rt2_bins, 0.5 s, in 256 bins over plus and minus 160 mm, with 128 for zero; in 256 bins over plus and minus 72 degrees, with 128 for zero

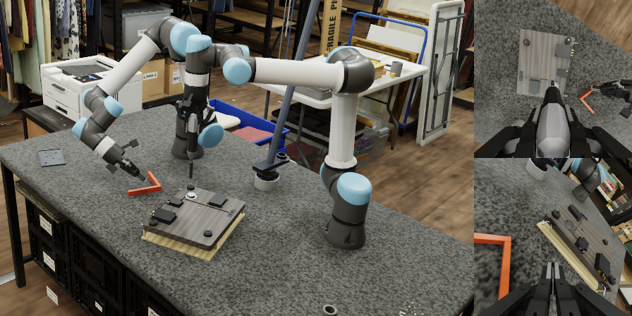R 469 -224 98, -42 71 -56, 43 70 57, 2. L 408 -21 359, 1 0 -100, 50 -87 0, 32. Camera 1482 1122 1032, -67 -59 -44, -69 72 9

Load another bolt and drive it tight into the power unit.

0 108 213 137 120 176 104 255 128 128 128 128 128 128 188
